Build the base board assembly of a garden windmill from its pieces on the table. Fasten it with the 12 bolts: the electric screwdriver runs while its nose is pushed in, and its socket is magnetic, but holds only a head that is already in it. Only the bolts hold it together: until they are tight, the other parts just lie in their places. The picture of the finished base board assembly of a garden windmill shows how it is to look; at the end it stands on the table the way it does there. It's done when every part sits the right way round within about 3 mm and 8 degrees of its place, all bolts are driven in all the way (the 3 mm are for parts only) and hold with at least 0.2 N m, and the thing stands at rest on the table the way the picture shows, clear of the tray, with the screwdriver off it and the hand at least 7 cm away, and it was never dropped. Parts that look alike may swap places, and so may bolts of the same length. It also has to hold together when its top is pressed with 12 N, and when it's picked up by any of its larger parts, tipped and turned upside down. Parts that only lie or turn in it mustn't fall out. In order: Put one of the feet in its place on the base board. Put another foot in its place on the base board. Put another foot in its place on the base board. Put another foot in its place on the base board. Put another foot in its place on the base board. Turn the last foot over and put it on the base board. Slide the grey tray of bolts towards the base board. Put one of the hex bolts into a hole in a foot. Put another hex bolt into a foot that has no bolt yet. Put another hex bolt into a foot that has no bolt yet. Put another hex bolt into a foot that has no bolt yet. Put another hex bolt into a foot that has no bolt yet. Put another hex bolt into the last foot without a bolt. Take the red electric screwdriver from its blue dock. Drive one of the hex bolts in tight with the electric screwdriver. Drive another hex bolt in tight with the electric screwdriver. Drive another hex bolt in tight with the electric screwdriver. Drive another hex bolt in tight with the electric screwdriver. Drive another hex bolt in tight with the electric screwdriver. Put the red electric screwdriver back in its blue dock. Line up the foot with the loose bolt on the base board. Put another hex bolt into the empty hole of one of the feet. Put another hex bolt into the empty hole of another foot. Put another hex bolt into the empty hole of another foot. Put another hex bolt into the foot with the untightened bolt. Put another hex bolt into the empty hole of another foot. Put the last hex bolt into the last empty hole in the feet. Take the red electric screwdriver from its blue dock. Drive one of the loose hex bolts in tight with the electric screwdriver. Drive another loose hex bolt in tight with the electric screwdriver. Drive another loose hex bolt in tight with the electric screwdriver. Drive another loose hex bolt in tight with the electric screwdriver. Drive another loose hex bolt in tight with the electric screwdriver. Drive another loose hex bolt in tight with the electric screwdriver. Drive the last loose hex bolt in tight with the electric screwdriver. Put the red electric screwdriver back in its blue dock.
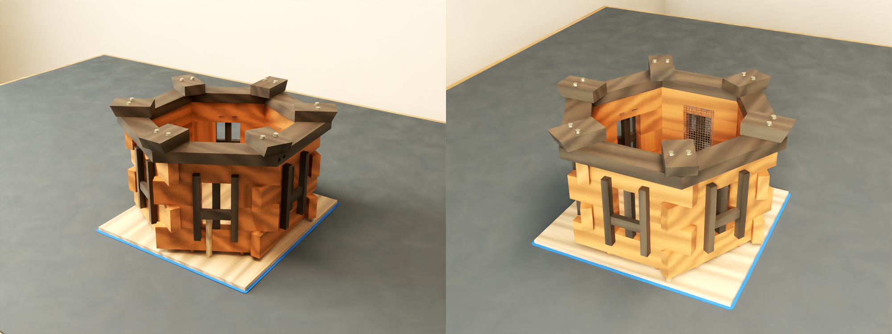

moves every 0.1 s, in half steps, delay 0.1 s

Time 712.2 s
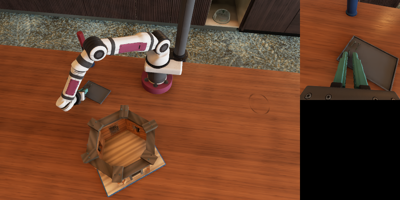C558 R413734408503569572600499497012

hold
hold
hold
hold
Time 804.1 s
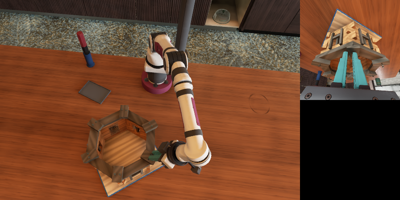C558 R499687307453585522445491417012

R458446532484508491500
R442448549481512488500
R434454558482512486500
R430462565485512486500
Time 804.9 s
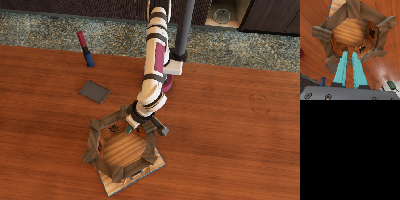C558 R478670328470595508433485427012

R435472577488512487540
R434474580488512487536
R436476581488514487500
R438476581488514489500
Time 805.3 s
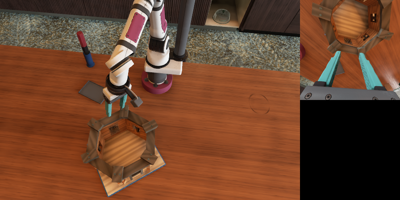C558 R464665344481598499426485435055

R440478583488514489500
R440480586488514489500
R439482588487514488500
R442482589487514488500
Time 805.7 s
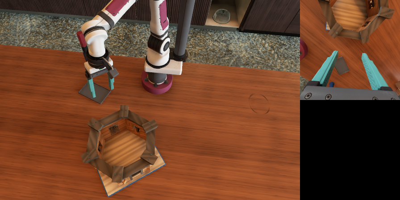C558 R452660361490599490418486444062

R444484590486514491500
R446484590486514491500
R446486593486514491500
R446490593485516492500
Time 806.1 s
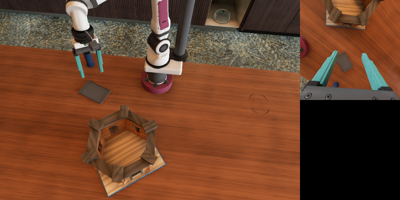C558 R439657382498597477411487456062

R449494593486516494500
R450494595486516494500
R450498595485516495500
R453502595482514495500
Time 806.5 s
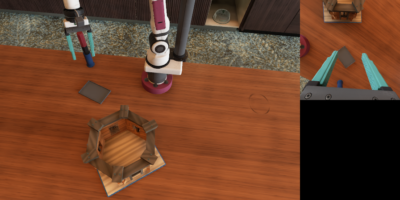C558 R431655399500594466407488466062

R456504598482514495500
R457508599482516495500
R460512600483516496500
R464516601483514496500
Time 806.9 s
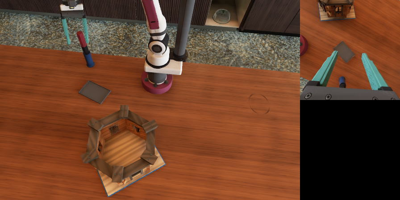C558 R422656419499588453403487478062

R466520600482514497500
R470526599480514499500
R473530599480514499500
R476536596479514497500
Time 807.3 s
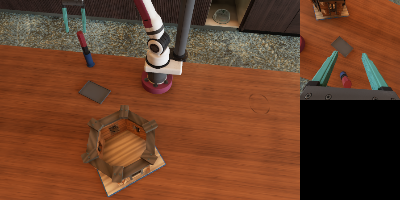C558 R415660440496580441401487490062

R479544594479514497500
R485554591480514499500
R489560587480512499500
R495570579480512499500
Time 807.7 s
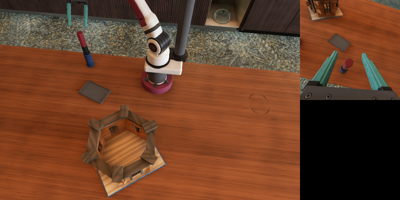C558 R411670461490569428401489503062

R500578572479512497500
R505586560479514497500
R509594543479514497500
R512594519479512495500
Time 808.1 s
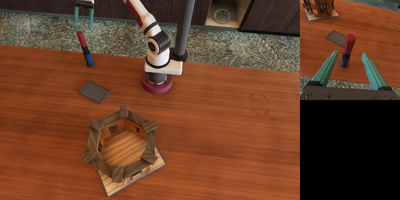C558 R411686474485557419401492513062

R510586496479510495500
R506564476482510495500
R499538466488508495500
R497516473493506495500
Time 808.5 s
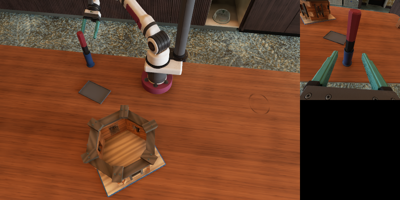C558 R413702472481545413402498521062

R499504487
R500500497
hold
hold
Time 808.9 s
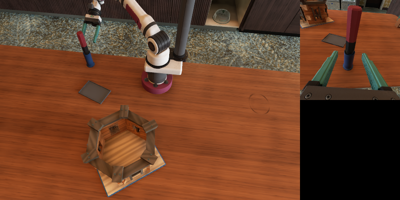C558 R413704470480544412403500523062

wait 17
R498506489
R494512476
R492512464
R491510457
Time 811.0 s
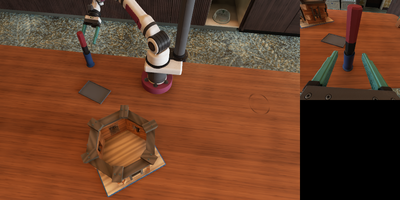C558 R412705467480544412403500522062

R490506455
R491502460
R493500468
R496500477
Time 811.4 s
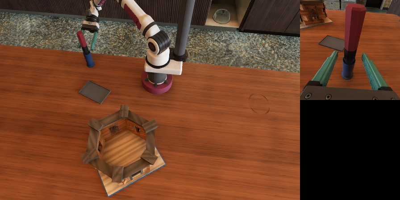C558 R410706457480544412403500523062

R498500486
R499498490500498500500
hold
hold
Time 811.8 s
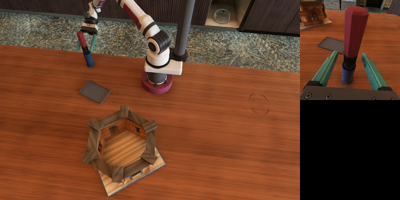C558 R410706455480544412402500522062

hold
R500500500500500500460
R500500500500500500460
R500500500500500500460
R500500500500500500460
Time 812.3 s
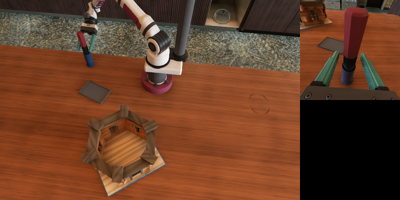C558 R410706454480544412402500522048

R500500500500500500467
hold
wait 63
R500492500
R500476500
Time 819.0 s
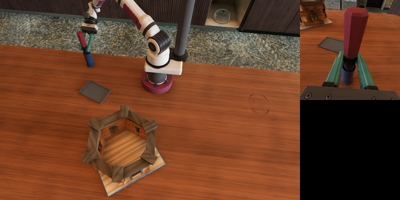C558 R410706454481544412402500522030

R501454501
R501438501
R501430501
R500428500
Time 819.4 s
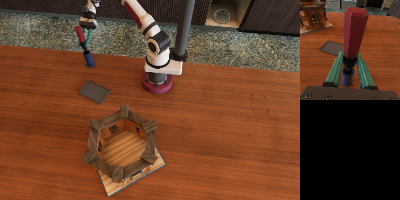C558 R410694455480544413402500522030

R500430497
R500430497
R507434481
R517442450499496501500
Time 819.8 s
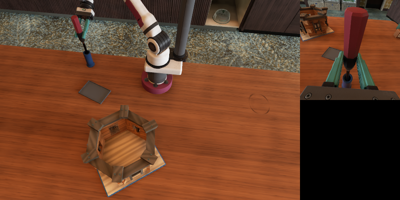C558 R410681454480544413402500522030

R527454422499494501500
R534464409499494499500
R534470403499494499500
R536476402499494499500
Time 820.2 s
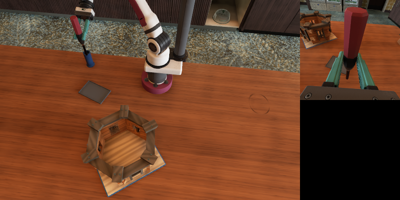C558 R416673438482544412402500520030

R536478402499494499500
R534478400499494499500
R536480402499494499500
R536482402497494500500
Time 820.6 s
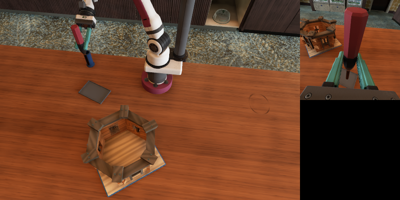C558 R423668417485545412401500516030

R536482402499494501500
R537480403500494500500
R538480402
R538482402497496500500
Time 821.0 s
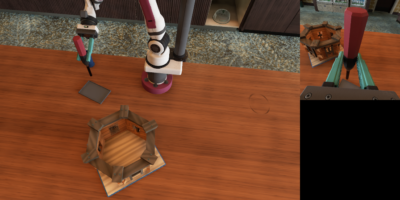C558 R430664396489545411401500513030

R538484402497496500500
R538482402499494499500
R538482402
R538482405497496500500
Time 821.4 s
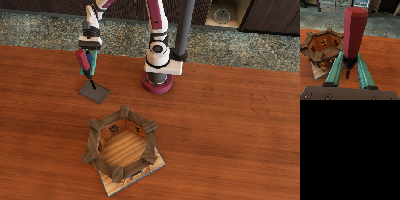C558 R438661375492545411400501510030

R538484405497496500500
R537484403499496501500
R538484402499496501500
R538484405497496500500
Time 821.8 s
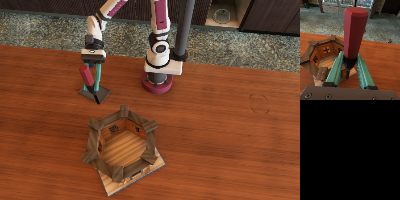C558 R446658354494545411400500507030

R537486403497496500500
R538486402497496500500
R540488403499496499500
R540488403500496500500
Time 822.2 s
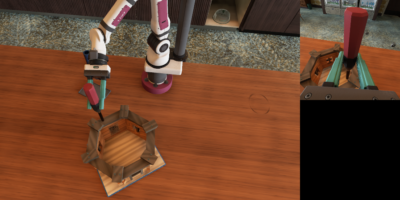C558 R453656334496545411400500504030

R538488402499496501500
R538488402497496500500
R540492403497496500500
R541494402497494500500
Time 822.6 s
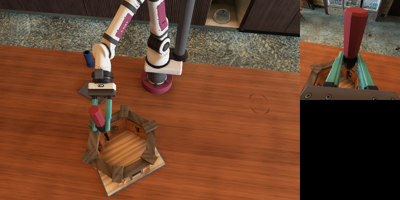C558 R461654313499545411400500501029

R538498405
R538502407499496501500
R533506420499496501500
R526512436
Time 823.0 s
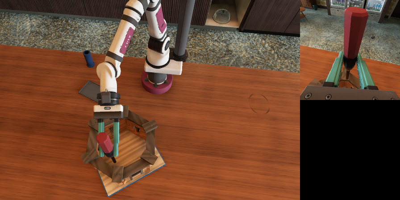C558 R469654293502545411400500498030

R518516457499498499500
R508518476
R502516490500498500500
R499512499
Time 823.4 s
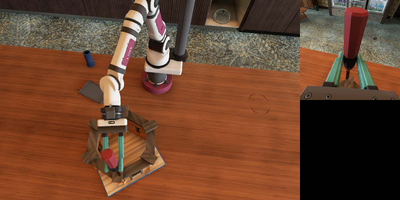C558 R473657285503544410400501497030

hold
R500502500
hold
hold
hold
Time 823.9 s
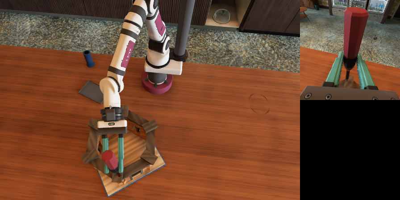C558 R472659285504544410400500496030

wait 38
R500500503
R500502506
R498502507
R500502506
R501504504
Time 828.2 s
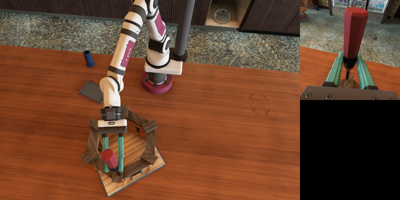C558 R472659286504544410400500496030

R500504503
hold
R500500500
hold
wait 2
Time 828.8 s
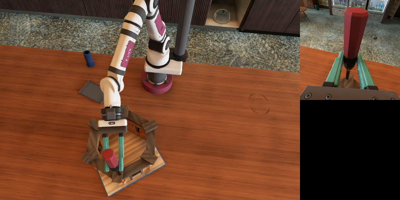C558 R472660287504544410400500496030

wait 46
R500502500
R500504500
R500506500
R500508500
R500506500
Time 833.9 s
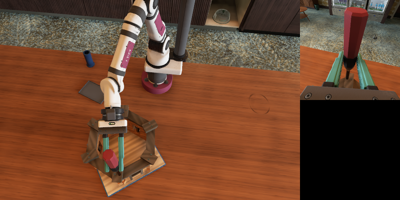C558 R472661287504544410400500496030

R500506500
R500506500
hold
hold
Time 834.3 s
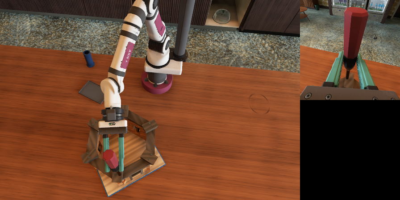C558 R472661287504544410400500496030

hold
hold
hold
R500506500
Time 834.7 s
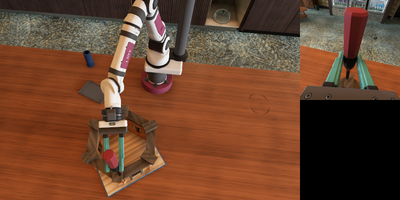C558 R472662287504544410400500496030

hold
hold
hold
hold
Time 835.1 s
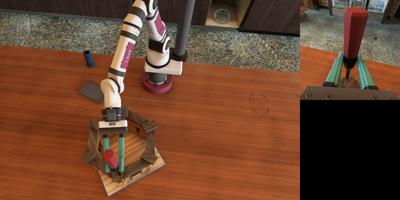C558 R472662287504544410400500496030

hold
hold
hold
hold
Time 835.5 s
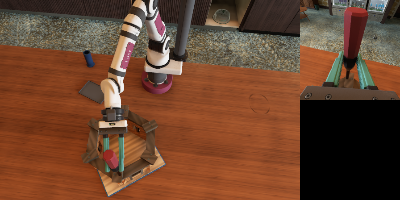C558 R472662287504544410400500496030

hold
hold
hold
hold
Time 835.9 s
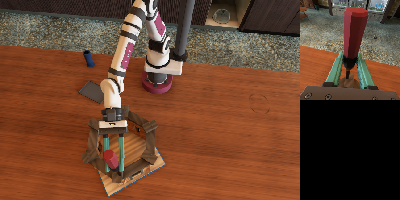C558 R472662287504544410400501496030

hold
hold
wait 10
R500506500
R500508500
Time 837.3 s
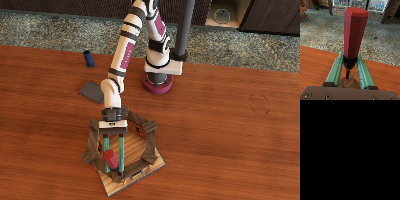C558 R472662287504544410400501496030

hold
hold
hold
R500506500
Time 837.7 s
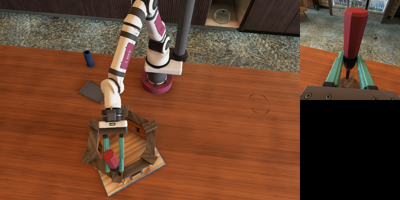C558 R472662287504544410400500496030

hold
hold
hold
R500506500
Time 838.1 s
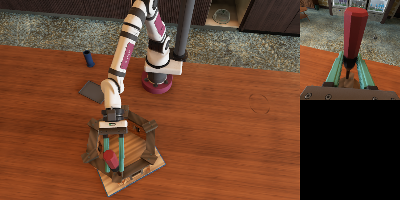C558 R472662287504544410400500496030

hold
R500508500
hold
hold
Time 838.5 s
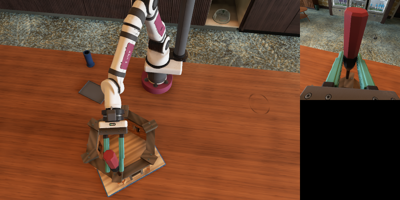C558 R472662287504544410400500496030

hold
hold
hold
hold
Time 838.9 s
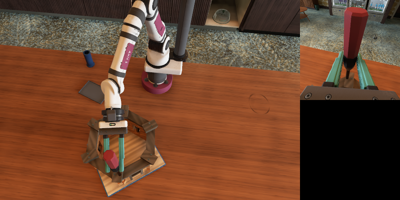C558 R472663287504544410400500496030

hold
hold
R500506500
hold
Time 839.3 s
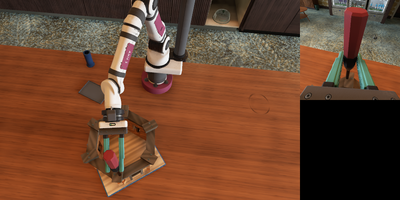C558 R472663287504544410400500496030

R500508500
hold
hold
hold
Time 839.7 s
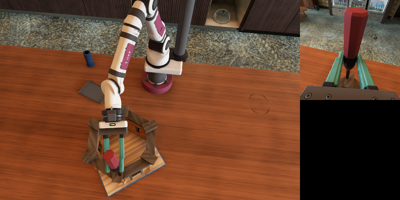C558 R472663287504544410400500496030

hold
hold
R500508500
hold
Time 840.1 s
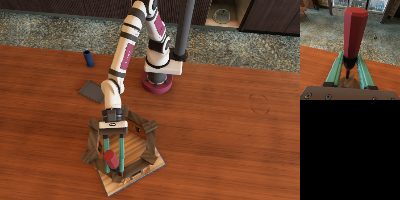C558 R472663287504544410400500496030

hold
hold
hold
hold
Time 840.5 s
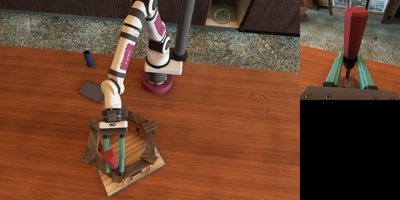C558 R472663287504544410400500496030

hold
R500508500
hold
hold
